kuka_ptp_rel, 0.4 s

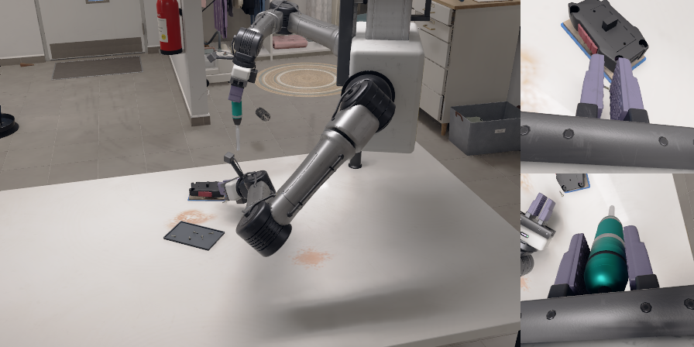R joints 100 42 -92 127 83 -86 -100, 440 -134 308, 26 3 -96, 9 -100 -1, 32. L joints 44 37 -90 116 -22 -45 -101, 450 24 66, 73 -57 -38, -61 -79 0, 11. Torso joints 327. Base. Camera 62 1578 948, 16 -87 -46, -99 -17 -2

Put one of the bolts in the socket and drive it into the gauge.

R: PTP_REL {A1 1.93, A2 14.47, A3 -0.10, A4 4.50, A5 1.67, A6 -3.11, A7 2.04}
R: GRIP(0.0)
L: PTP_REL {A1 -0.12, A2 0.00, A3 0.02, A4 -0.20, A5 -0.19, A6 0.18, A7 0.10}
SET_torso({t1 1.4})
